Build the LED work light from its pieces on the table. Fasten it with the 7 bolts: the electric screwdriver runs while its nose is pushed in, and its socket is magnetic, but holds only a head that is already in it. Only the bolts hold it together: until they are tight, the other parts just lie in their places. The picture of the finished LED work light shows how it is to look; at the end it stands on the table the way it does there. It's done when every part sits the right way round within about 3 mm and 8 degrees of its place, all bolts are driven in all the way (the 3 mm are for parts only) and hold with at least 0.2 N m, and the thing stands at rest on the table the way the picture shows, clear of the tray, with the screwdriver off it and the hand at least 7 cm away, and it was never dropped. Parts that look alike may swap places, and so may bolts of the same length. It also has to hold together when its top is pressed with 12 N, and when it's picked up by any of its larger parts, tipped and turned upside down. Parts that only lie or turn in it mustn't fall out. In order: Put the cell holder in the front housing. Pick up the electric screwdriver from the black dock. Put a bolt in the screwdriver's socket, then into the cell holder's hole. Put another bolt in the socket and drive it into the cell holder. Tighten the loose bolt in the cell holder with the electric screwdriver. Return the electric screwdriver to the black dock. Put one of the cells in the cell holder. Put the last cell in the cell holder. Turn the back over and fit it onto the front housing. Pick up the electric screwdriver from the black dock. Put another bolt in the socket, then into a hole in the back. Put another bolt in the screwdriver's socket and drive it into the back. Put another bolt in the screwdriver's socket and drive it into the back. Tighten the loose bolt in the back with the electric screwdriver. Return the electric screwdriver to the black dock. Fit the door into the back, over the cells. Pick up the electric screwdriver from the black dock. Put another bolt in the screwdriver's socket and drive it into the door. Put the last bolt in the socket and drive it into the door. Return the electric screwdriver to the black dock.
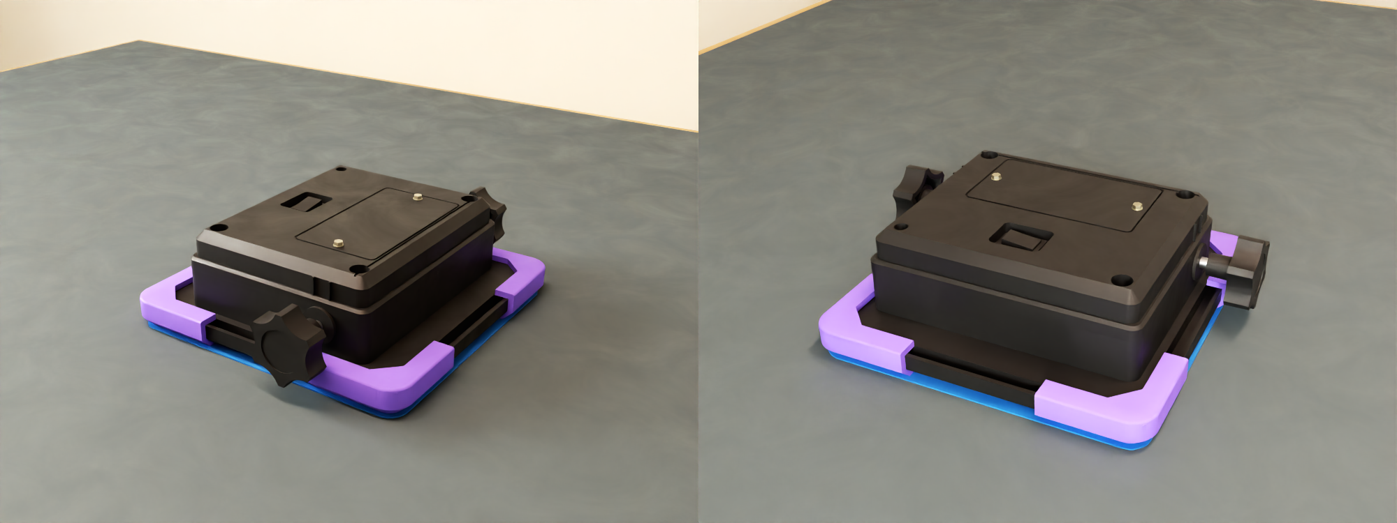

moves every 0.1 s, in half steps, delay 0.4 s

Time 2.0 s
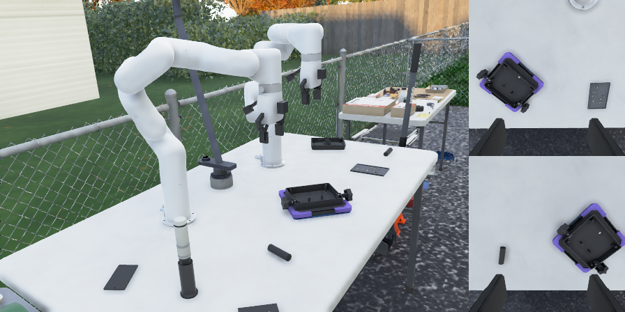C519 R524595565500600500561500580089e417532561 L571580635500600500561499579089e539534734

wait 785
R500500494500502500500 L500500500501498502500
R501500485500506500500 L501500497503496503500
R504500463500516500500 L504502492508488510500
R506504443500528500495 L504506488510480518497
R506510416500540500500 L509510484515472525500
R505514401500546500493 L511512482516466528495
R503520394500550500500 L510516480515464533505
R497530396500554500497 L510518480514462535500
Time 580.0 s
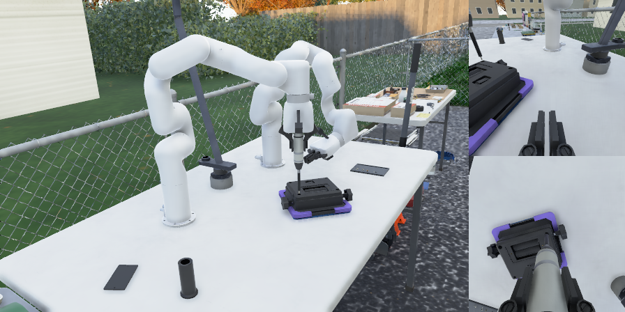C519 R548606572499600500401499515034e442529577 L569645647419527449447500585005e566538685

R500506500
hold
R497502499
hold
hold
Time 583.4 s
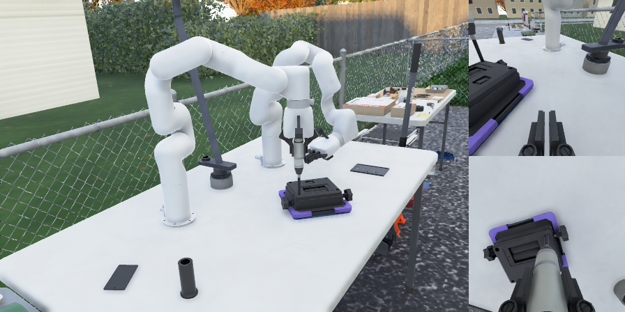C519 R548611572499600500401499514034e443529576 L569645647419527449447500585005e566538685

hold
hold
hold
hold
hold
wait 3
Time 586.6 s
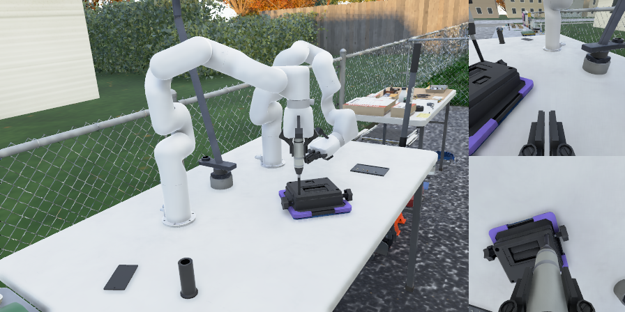C519 R548611572499600500401499514034e443529576 L569645647419527449447500585005e566538685

hold
hold
hold
hold
hold
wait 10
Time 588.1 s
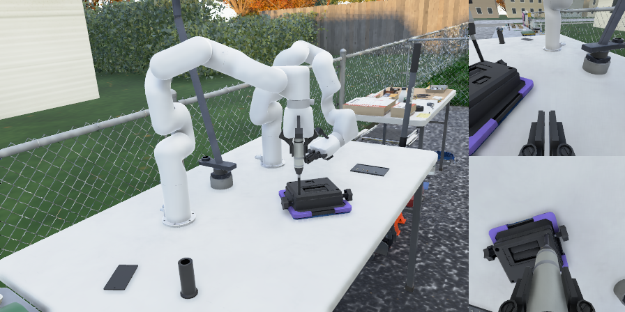C519 R548611572499600500401499514034e443529576 L569645647419527449447500585005e566538685

hold
hold
hold
hold
hold
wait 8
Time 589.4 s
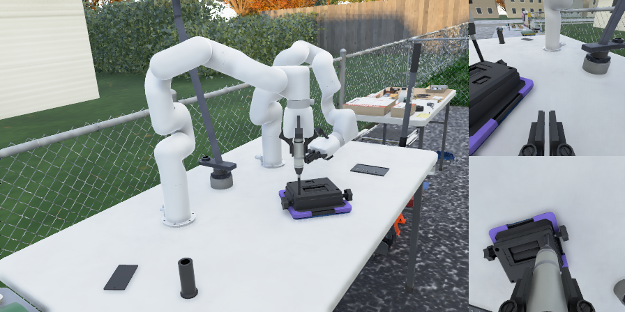C519 R548611572499600500401499514034e443529576 L569645647419527449447500585005e566538685

hold
hold
hold
hold
hold
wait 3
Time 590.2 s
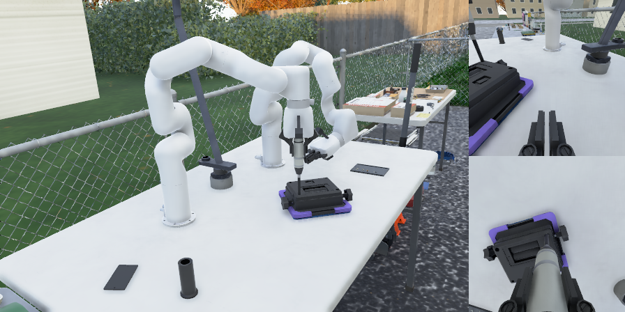C519 R548611572499600500401499514034e443529576 L569645647419527449447500585005e566538685

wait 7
L500500500501498497500
R500502500 L502500499504496494500
R501506502 L507500502511488488500
R501512502 L511500503517480482500
R501512502 L518500504525470473500
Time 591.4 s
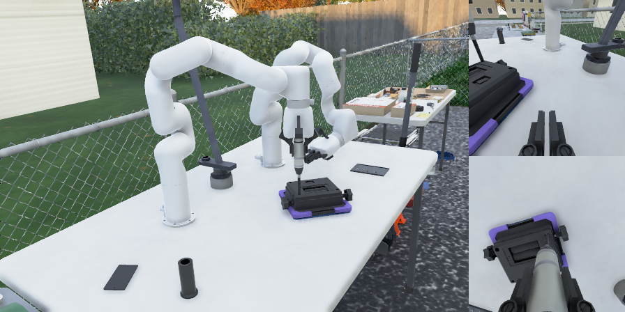C519 R548611572499600500401499514034e443529576 L569645647419527449447500585005e566538685

R500512500 L521500506531464467500
R500508500 L526500508538460462500
R500506500 L525502506542458463500
R500504500 L527502506546458466500
R500502500 L526502508547456470500
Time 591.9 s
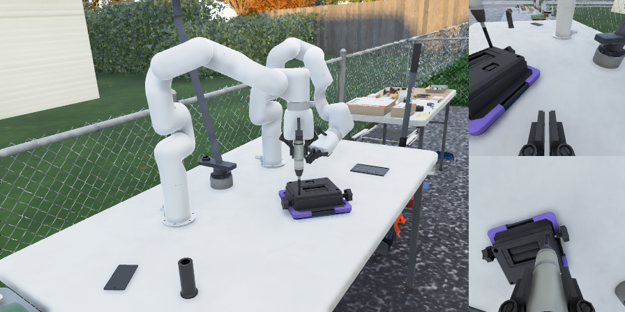C519 R548613573499600500401499514034e443529576 L571646647430543443436498577005e555532695

R500504500 L530502509549456471500
R498506501 L528504510551458475500
R497508499 L527504512553458480500
R498510501 L525504513554458486500
R497510499 L525502513556456490500
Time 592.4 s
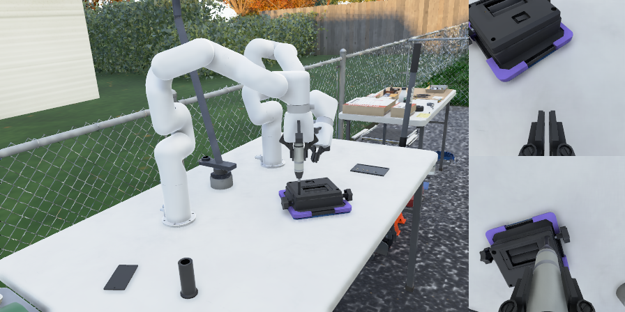C519 R548615573499600500401499514034e444529576 L578646649469579447412497548005e526531722

L525502513554456492504
L525504513550456498500
L525504511546452504500
R498508501 L527502510538446506500
L527502510527440506500
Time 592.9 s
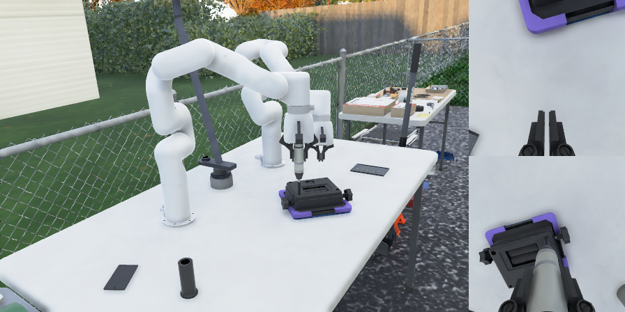C519 R548615573499600499401499514034e444529576 L585647652496599483401498510005e515532716

L527504510516438505500
L527504510509434503500
L530504509505432503500
L534506508503432501500
R496508501 L537508509500432500500
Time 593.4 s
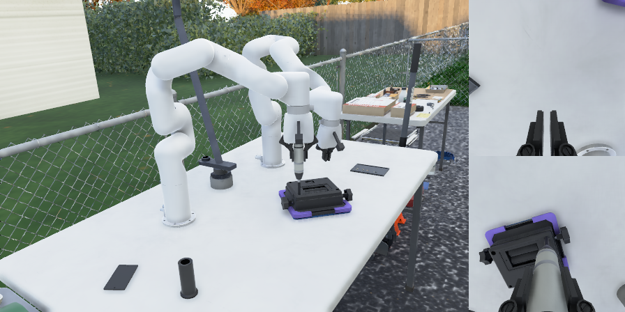C519 R548616573499600499401499514034e444529576 L592648656493598517407499464008e527529702

L535508510500432500500
L537508511500432500500
L542510511500430500500
L546512512500432500500
L551512513499432498500
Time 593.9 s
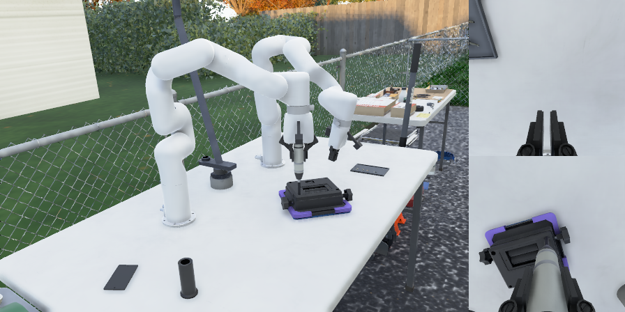C519 R547616573499600499401500514034e444529576 L600649658481597513444500417008e538529699

L560514516499432498500
L565518518500434500500
L564518521500440500500
L554514518500450500500
L540510512499466498500
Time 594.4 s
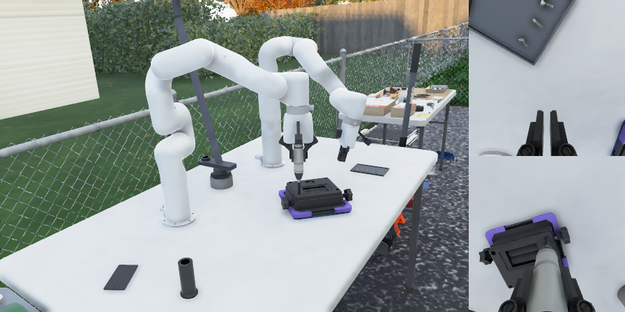C519 R547616573500600499401500514034e444529576 L611652661477597500502500400008e547530699

L523506505499480498500
L511504503499490498500
hold
hold
hold
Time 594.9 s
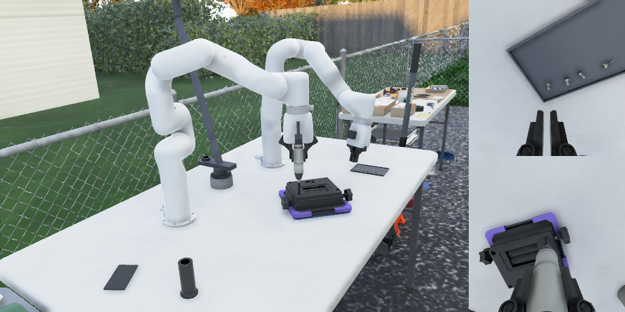C519 R547616573500600499401500514034e443529576 L625656665480597489550501413008e558532700

hold
hold
hold
hold
hold
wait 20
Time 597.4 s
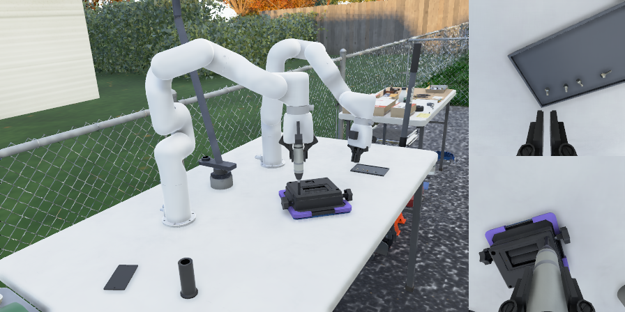C519 R547616573500600499401500514034e444529576 L626656665481598488552500415008e558532700

hold
hold
hold
hold
hold
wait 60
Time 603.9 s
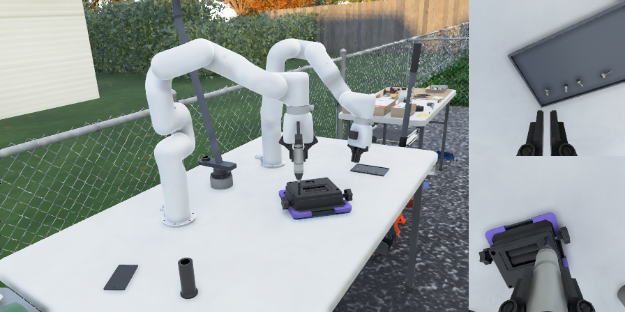C519 R547616573500600499401500514034e444529576 L626656665481598488552500415008e558532700

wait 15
R497506499 L500502500
L501508497
R500502500 L499518498501500502500
R500498500 L499528498501498502500
R500490500 L500532500
R500482500 L498528501
R502466499 L499520503e517506507
R504456499 L501514502
R502456499 L501512502
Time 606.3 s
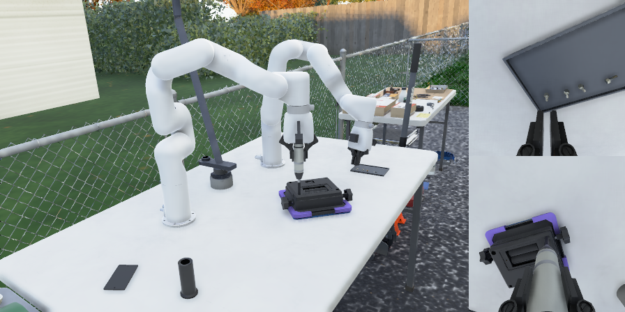C519 R547615573500600500401500514034e444529576 L627661665480597489553501415008e562533700

R500460500 L501506497
R500468500
R500478500 L500500500
R500490500
hold
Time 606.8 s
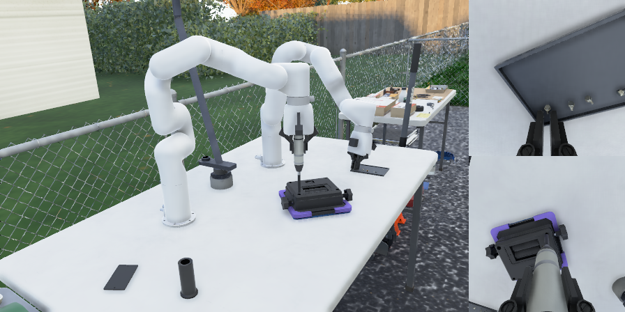C519 R548607572499600500401499514034e442529576 L626665665480597489553501415008e565535701

hold
L500500500500500500492
hold
hold
hold
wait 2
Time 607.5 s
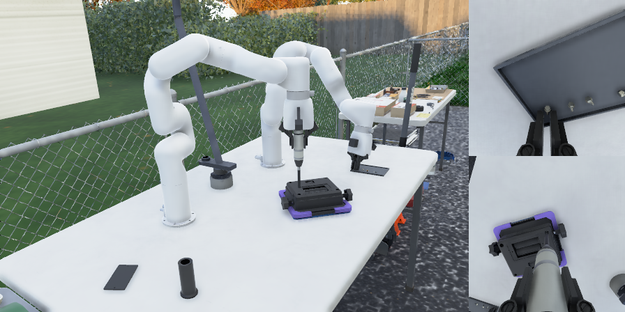C519 R548604573499600500401499514034e442529577 L626665665480597489553501415008e565535701

hold
hold
hold
hold
hold
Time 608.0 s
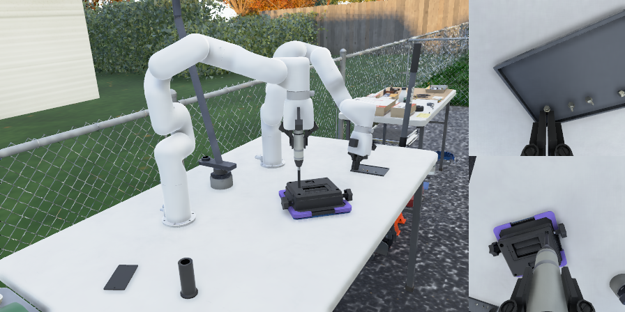C519 R548604573499600500401499514034e442529577 L626665665480597489553501415002e565535701

hold
hold
hold
hold
hold
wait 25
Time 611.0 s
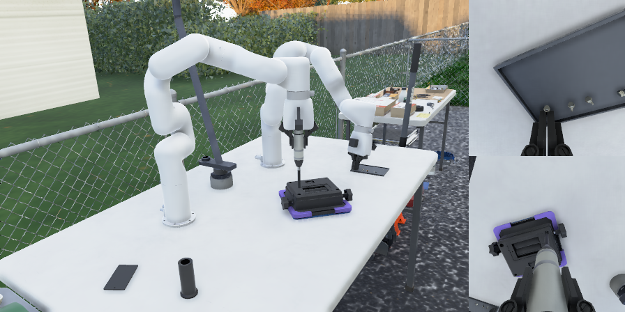C519 R548604573499600500401499514034e442529577 L626665665480597489553501415001e565535701

hold
hold
hold
hold
hold
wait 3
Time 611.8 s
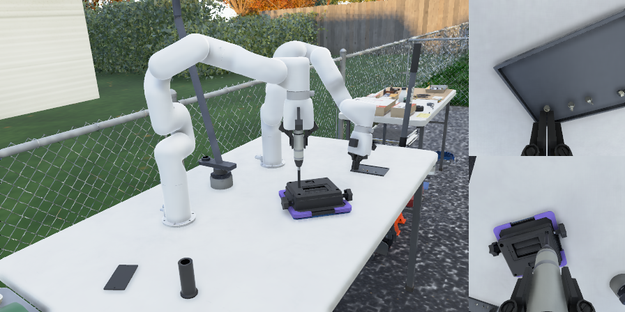C519 R548604573499600500401499514034e442529577 L626665665481597489553501415001e565535701

hold
hold
hold
hold
hold
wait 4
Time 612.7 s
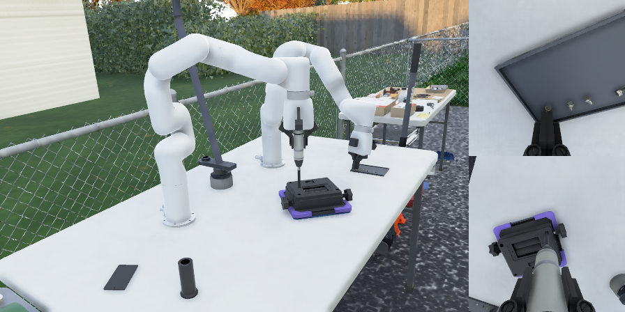C519 R548604573499600500401499514034e442529577 L627664665481597489553500415000e565534701

hold
hold
hold
hold
hold
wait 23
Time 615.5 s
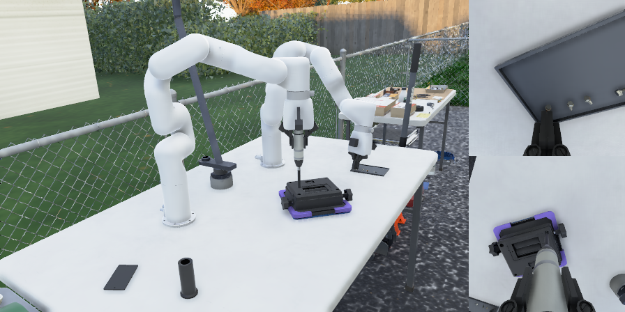C519 R548604573499600500401499514034e442529577 L627664665481597489553500415000e565534701

hold
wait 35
R501496504500498500500 L497500499
R500498500500500500500 L500500500500500500500
hold
hold
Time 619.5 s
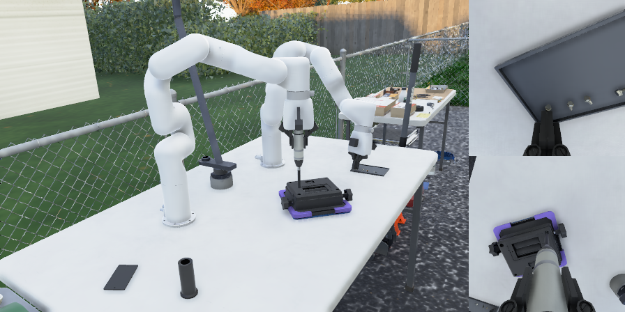C519 R548604573499600500401499514034e442529577 L627664665481597489553500415000e565534701

hold
hold
hold
hold
hold
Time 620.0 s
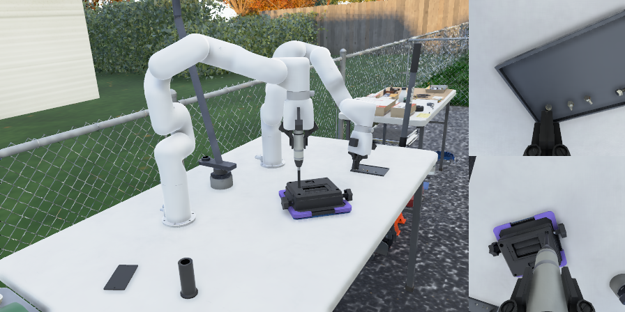C519 R548604573499600500401499514034e442529577 L627664665481597489553500415000e565534701

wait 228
L500500500
L500496500
L500492500501502497500
L500484500501506496500
L498480501502512493514
L499474503505518490507
